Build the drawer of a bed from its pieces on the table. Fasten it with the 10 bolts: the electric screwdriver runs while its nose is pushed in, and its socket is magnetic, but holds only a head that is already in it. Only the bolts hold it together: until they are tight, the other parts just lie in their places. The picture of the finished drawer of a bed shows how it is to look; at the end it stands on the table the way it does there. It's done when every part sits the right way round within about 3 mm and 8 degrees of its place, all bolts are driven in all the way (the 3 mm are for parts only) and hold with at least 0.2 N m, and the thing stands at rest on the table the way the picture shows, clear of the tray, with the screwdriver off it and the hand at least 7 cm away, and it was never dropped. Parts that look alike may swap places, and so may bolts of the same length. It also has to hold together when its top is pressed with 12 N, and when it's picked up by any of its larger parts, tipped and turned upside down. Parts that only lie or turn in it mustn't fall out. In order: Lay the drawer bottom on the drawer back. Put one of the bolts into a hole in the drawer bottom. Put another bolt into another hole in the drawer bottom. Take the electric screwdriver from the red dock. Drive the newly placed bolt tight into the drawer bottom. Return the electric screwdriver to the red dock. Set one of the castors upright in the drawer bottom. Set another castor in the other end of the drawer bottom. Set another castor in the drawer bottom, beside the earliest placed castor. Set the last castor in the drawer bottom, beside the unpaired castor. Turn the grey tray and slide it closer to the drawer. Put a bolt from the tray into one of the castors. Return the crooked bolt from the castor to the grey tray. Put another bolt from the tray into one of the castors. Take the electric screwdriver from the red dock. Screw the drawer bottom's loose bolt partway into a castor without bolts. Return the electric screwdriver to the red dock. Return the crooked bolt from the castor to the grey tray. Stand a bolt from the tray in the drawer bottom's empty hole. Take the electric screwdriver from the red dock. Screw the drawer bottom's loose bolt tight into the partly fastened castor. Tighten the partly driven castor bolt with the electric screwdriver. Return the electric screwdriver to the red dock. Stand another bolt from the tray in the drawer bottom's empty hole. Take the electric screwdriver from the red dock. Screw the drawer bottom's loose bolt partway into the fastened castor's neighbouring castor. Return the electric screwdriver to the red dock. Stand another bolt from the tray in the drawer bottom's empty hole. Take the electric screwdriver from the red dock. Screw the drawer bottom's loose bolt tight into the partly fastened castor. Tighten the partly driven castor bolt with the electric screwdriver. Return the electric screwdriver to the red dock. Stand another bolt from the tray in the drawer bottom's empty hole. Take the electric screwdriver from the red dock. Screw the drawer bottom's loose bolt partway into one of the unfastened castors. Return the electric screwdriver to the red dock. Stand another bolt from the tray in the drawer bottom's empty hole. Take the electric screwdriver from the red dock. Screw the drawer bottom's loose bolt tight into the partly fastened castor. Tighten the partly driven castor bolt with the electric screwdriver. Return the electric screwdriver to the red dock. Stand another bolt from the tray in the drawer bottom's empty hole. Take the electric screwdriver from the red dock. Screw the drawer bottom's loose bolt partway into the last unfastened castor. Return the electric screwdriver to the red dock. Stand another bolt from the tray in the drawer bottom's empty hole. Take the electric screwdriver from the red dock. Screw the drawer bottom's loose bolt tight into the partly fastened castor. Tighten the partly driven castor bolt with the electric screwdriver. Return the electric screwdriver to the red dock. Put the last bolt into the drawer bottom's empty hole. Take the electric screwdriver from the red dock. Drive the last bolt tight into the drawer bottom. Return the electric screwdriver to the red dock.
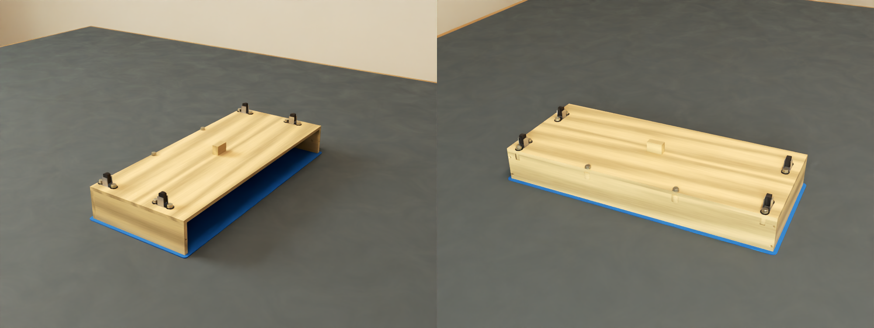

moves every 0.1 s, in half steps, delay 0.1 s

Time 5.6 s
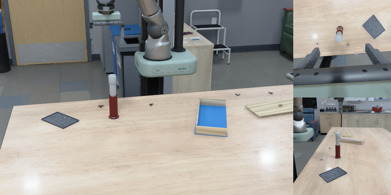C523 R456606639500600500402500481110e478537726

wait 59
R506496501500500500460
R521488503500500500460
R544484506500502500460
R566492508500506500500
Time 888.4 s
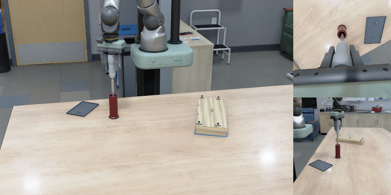C523 R460632645500600499407500536035e475526721

R564466489500520500500
R572488490500530500500
R572500490500534500500
R569506487500536500500
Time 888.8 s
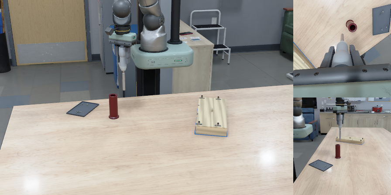C523 R475628643500600500416500554035e483523721

R569508487500536500500
R571510486500534500500
R571512486500534500500e522506482
R568512488500536500500
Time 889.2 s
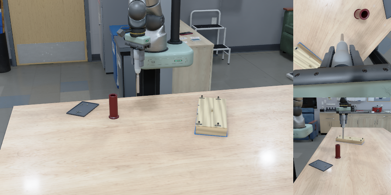C523 R491631640499600500433500575035e489524717

R566512489500536500500
R569512490500536500500
R569512490499534498500
R566512492499534498500
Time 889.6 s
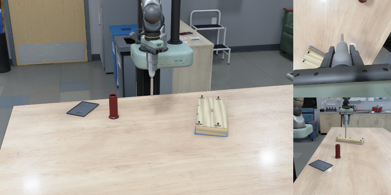C523 R506634638500600500456500590035e496525713

R565510491500536500500
R565510488500536500500
R567512487500534500500
R567512487500534500500
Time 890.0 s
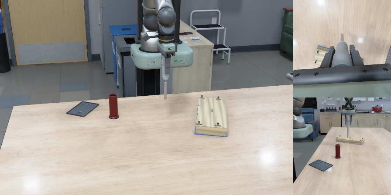C523 R521637636499600500482500598035e503527708

R568512488500536500500
R566512489500536500500
R567512487500534500500
R565514485500534500500e533518478
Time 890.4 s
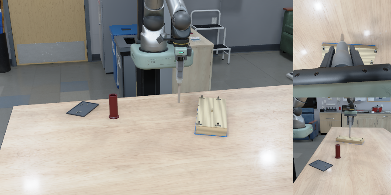C523 R536640633499600501509499600035e512530704

R564518486498528501500
R561520489497520500500
R548522492499512498500
R526522497
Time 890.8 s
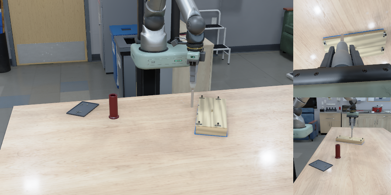C523 R549645630499600500525500597035e519535700

R509514498
R503506500500500500500
hold
R500498500
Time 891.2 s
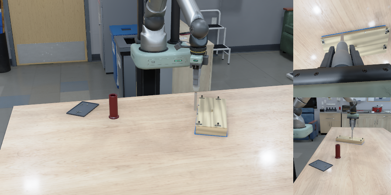C523 R550647630500600500526500597035e520536698

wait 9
R506502498
R515508496
R515512496
R509510495
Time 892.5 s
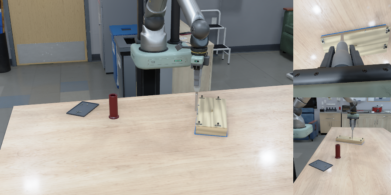C523 R552648630500600500526500597035e522537697

R503506497
R502504499
R500502500
R498502501
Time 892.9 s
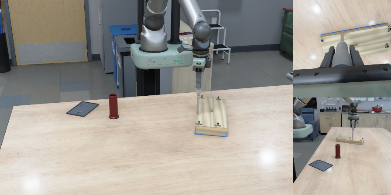C523 R553650629500600500526500597035e522538696

hold
R500500500
R500500500500482500500
R501500502501462502500
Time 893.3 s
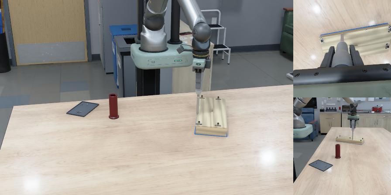C523 R553650629500600500526500597035e522538696

R500500500501452502500
R500498497500450500500e481504492
R502498499500448500500
R503498500500448500500
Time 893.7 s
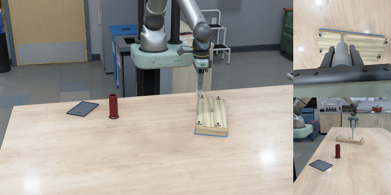C523 R553650629499600500488500599035e519539694

R503500503500450500500
R499500506500450500500
R497498503500450500500
R494496499500450500500e475506492
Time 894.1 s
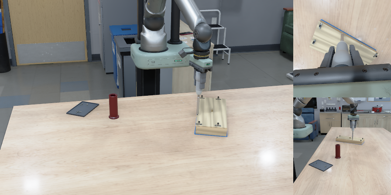C523 R553651630499600499450500587035e516539694

R497498497502450499500
R499498496503450500500
R503498497501450502500
R503500500498450501500
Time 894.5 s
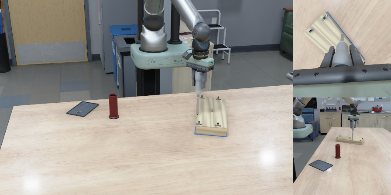C523 R553650629500600500421500561035e511541692

R501500502498450501500
R500498500500450500500
R498498501500466500500
hold
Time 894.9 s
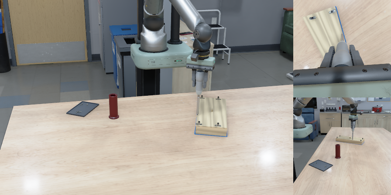C523 R553651629500600499404500528035e509542691

hold
hold
hold
hold
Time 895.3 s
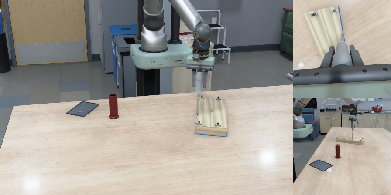C523 R553651629500600499403500526035e509542691

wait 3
R500500500501492502500
R500498500501466502500
R498498501500440500500e475508492
R498498501500430500500
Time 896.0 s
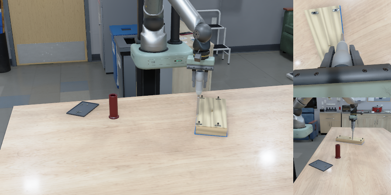C523 R553650629500600499400500509035e506543690

R500498500500432500500
R501496502501444502500
R500496500500456500500
R500496500500468500500
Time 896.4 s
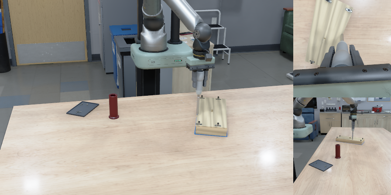C523 R553650629500600499407500462035e502545689

R498494501500478500500
R498490501
R498488501
R502486499501500502500
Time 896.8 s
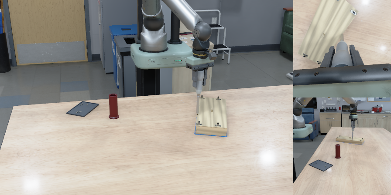C523 R553649629501600499413500450035e501544689

R505486496
R505488493500500500500
R505490491
R505492491
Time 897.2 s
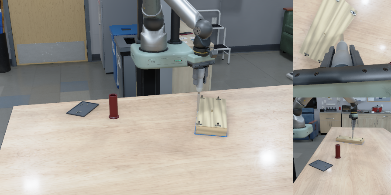C523 R553646628500600500413500450035e502545689

R504494492
R502496496
hold
hold
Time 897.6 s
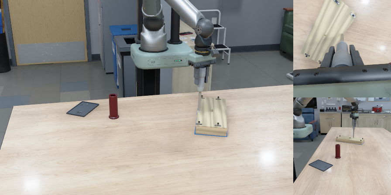C523 R554646627500600500413500450035e503545688

hold
hold
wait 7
R503494503
R507482515500504500500e496488511
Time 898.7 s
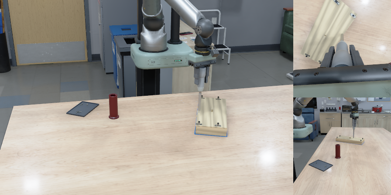C523 R554646627500600500413500450035e503545689

R510474531498512501500
R514478545498520504500
R520484556498524504500
R522492565498530504500
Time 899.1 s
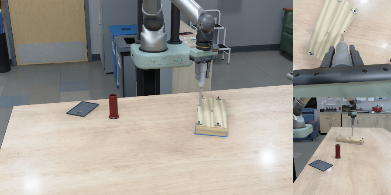C523 R557641635499600498408498460035e505538695

R523494566498532504500
R525496568501532504500
R525500568501532504500
R523502569499532506500e525478531
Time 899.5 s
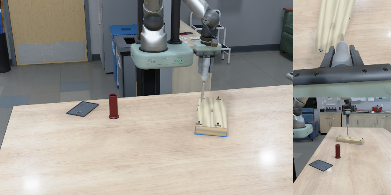C523 R562641649495600498402495483035e511531703

R523502569499532506500
R522504565501530504500
R521506557501526504500
R519508549501522504500
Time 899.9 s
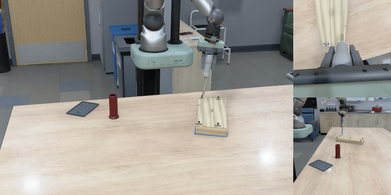C523 R567642664491600500401491507035e517527709

R516510538500518503500
R510516525
R505516512
R501510504
